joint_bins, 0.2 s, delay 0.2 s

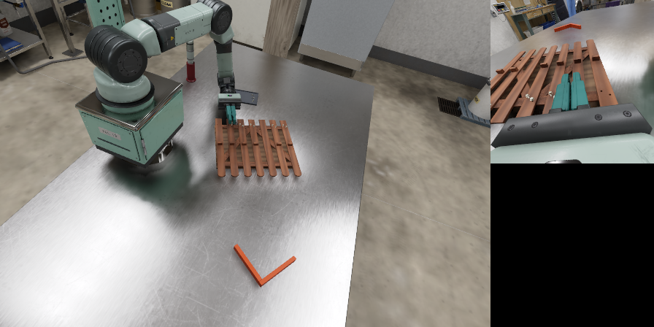R joints -72 81 4 85 -49 91 -9, 243 249 51, 51 -83 -20, -85 -53 0, 6. Camera 527 -560 773, -16 64 -75, 92 37 12

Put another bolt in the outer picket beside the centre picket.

128 129 128 127 128 128 128 0
